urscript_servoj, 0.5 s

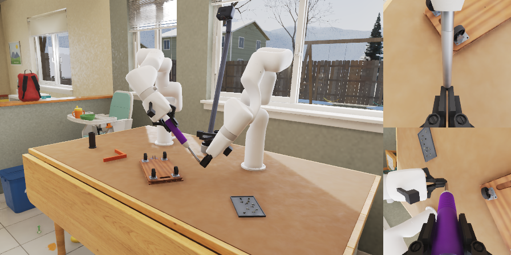R joints 37 23 -2 89 44 67 -7, 478 134 261, -27 57 -77, 33 -70 -64, 32. L joints 18 -16 -23 159 52 34 -114, 411 277 111, 24 -52 -82, -91 -42 0, 2. Camera 1305 929 500, -76 -62 -21, -64 77 2
servoj([0.6485, 0.4035, -0.0339, 1.5592, 0.7645, 1.1678, -0.1308]) # right
rq_move(165) # right
servoj([0.3192, -0.2709, -0.4009, 2.7715, 0.9153, 0.5985, -1.9822]) # left
rq_move(250) # left

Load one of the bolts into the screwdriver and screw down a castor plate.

servoj([0.6428, 0.3975, -0.0258, 1.5677, 0.7700, 1.1617, -0.1873]) # right
rq_move(255) # right
servoj([0.3187, -0.2753, -0.3978, 2.7687, 0.9108, 0.6019, -1.9741]) # left
rq_move(254) # left
